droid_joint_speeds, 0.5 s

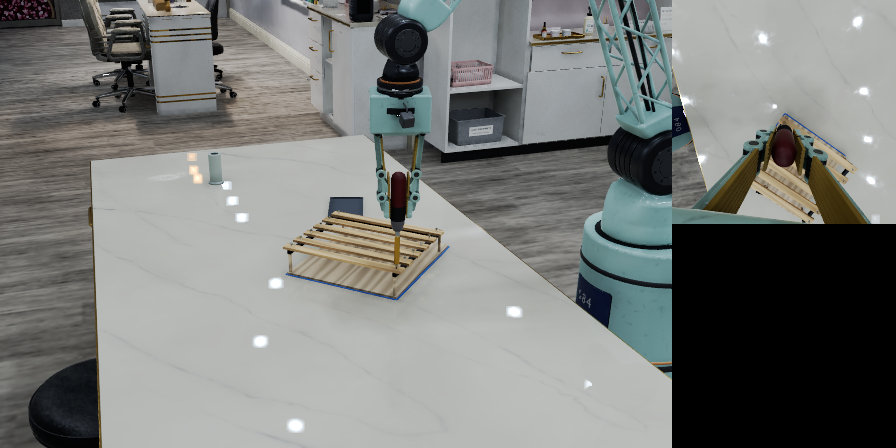R joints 5 17 123 -2 40 -75, 592 -60 212, -1 -2 -100, 95 -32 0, 32. Torso joints 7. Base. Camera 1163 1347 786, -27 -88 -38, -95 30 -1

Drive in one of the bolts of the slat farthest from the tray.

[0.00, 0.01, 0.01, 0.00, -0.02, 0.00, 0.92, 0.000, 0.000, 0.000, 0.000]
